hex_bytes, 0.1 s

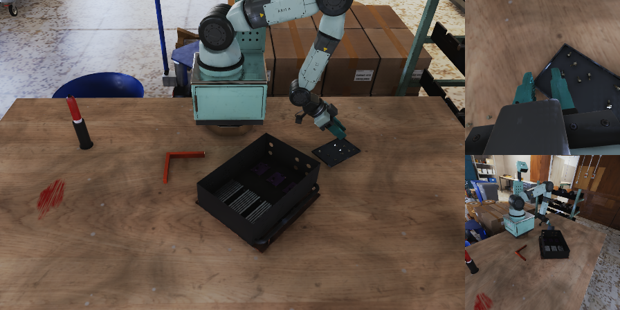R 390 853 1055, 73 68 -12, -16 0 -99, 26. Camera 897, 0 67 74, 100 0 0

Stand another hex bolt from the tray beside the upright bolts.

81684D819799858851B8F
